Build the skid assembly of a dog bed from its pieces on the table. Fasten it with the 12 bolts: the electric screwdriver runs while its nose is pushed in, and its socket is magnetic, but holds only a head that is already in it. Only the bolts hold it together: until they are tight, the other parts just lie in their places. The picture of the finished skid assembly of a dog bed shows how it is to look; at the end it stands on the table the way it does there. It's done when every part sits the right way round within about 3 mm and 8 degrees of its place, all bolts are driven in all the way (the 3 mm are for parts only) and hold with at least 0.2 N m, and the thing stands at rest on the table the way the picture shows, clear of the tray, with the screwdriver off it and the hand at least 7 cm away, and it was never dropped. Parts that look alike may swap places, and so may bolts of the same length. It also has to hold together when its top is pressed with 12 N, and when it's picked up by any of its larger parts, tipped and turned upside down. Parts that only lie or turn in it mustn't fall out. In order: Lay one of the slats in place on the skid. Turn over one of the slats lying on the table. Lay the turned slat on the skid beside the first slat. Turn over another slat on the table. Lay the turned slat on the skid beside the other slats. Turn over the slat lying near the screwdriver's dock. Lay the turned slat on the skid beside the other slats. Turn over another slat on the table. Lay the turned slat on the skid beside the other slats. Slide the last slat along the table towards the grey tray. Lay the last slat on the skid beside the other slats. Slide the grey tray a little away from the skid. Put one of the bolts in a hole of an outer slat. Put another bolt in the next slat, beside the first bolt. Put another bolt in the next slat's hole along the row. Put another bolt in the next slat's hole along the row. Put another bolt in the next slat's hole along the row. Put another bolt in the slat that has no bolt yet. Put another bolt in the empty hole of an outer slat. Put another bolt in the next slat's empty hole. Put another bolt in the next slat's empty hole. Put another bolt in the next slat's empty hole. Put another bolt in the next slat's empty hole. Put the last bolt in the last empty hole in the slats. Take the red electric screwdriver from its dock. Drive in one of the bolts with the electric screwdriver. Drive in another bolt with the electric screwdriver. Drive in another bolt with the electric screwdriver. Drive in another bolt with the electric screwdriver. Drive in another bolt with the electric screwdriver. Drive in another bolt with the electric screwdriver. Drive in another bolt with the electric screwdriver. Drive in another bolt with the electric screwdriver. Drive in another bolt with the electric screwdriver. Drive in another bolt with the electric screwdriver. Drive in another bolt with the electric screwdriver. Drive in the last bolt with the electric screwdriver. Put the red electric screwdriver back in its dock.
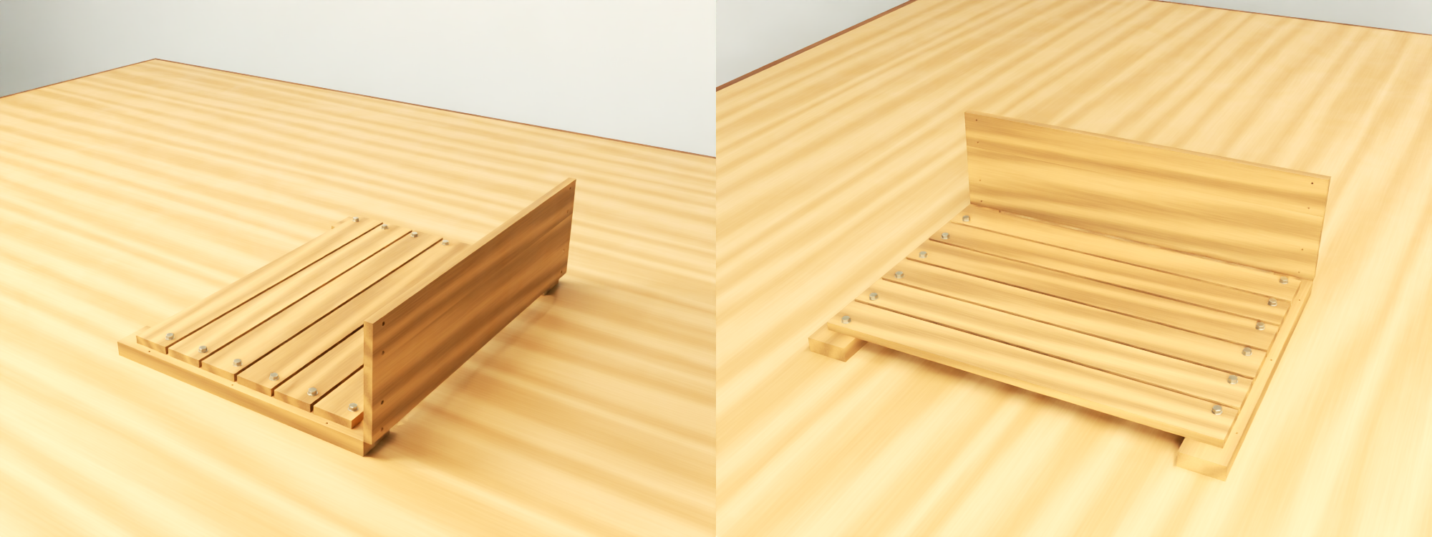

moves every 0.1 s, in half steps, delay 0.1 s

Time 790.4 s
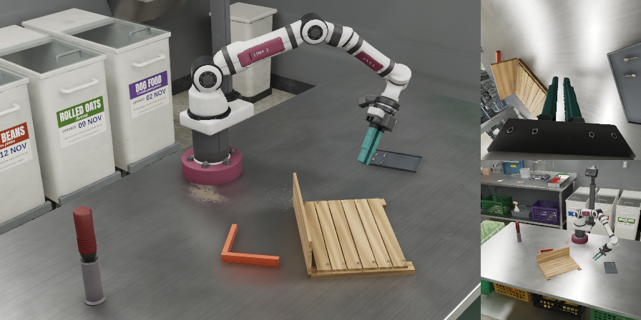C527 R577728684460580455573557537010

R524500530495528472500
R524500530497528473500
R523502532498530476500
R522500531498530476500
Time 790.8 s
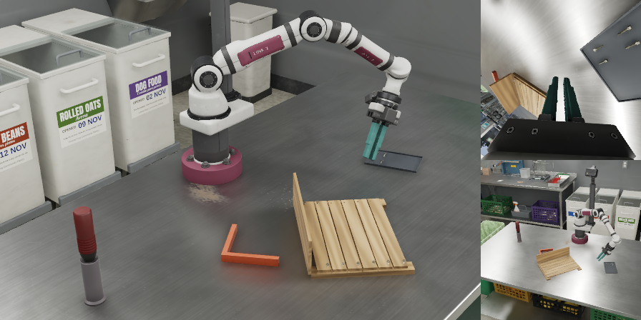C527 R582728690467585460589543518010

R522500531499530474500
R524498530500530475500
R524498530501530478500
R523498529501532478500
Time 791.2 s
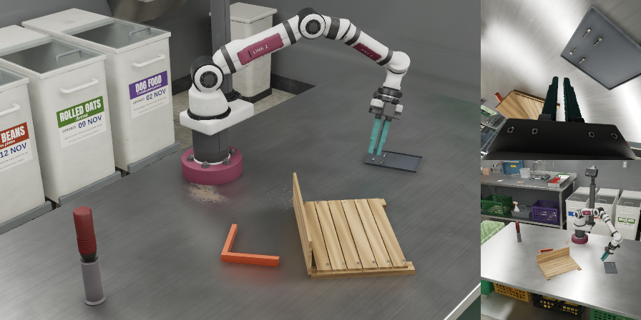C527 R586728696474589464596528500010

R523500529501532478500
R523500532501532478500
R523500532503532479500
R521502528505530480500
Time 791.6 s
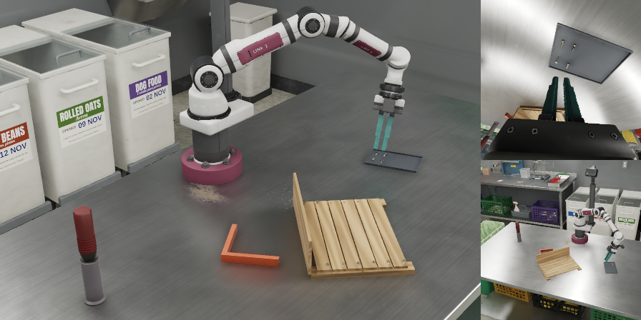C527 R592727703481594470596511474010

R518506522504526484500
R508516509501516489500
R500524500
R498520496501502498500
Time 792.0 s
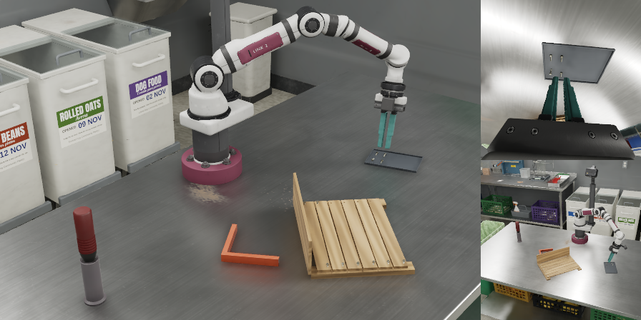C527 R595729707487596475590501457010

hold
hold
hold
hold
